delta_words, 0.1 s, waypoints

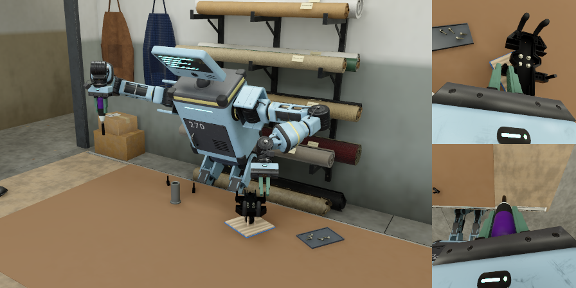R -561 511 2055, 0 100 -2, -95 0 31, 34. L 202 704 1528, -4 66 -75, -100 0 6, 13. Base. Camera 822, 0 31 95, 100 -2 0

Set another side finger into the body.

R right 1 up 1 tipaway 0 close 34 L up 16 away 11 tipaway 0 open 5 B500500500
